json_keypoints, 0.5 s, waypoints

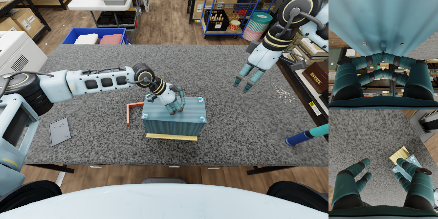R 453 -290 1100, 1 0 -100, -70 71 -1, 56, tips 18 -36 131, 19 36 131, -19 36 131, -19 -36 131. L 436 -77 968, -4 -67 -74, 100 -7 0, 0, tips 19 6 109, 19 -6 109, -19 -6 109, -19 6 109. Base. Head 0 58. Camera 123 -1 1440, 53 0 -85, 0 -100 0
{"right": {"points": [452.5, -289.9, 1220.2, 479.8, -317.1, 1100.5, 426.6, -263.3, 1100.0], "thumb": [18.3, -35.9, 131.4], "index": [18.6, 36.0, 131.0], "middle": [-18.6, 36.0, 131.1], "ring": [-18.6, -36.2, 131.1]}, "left": {"points": [441.5, 2.7, 1057.6, 446.2, -78.0, 968.4, 426.2, -76.6, 968.4], "thumb": [18.6, 5.5, 108.7], "index": [18.6, -6.4, 108.9], "middle": [-18.6, -5.6, 108.7], "ring": [-18.6, 5.8, 108.7]}, "base": [0.0, 0.0, 0.000], "head": [0.001, 1.013]}

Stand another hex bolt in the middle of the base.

{"right": {"points": [452.5, -289.7, 1220.3, 479.8, -317.0, 1100.5, 426.5, -263.1, 1100.1], "thumb": [18.3, -35.7, 131.3], "index": [18.6, 36.3, 131.0], "middle": [-18.6, 36.3, 131.1], "ring": [-18.6, -36.1, 131.2]}, "left": {"points": [441.2, 2.9, 1054.8, 445.9, -77.8, 965.5, 425.9, -76.5, 965.5], "thumb": [18.6, 1.9, 106.1], "index": [18.6, -0.6, 104.4], "middle": [-18.6, -0.2, 104.9], "ring": [-18.6, 0.5, 104.9]}}
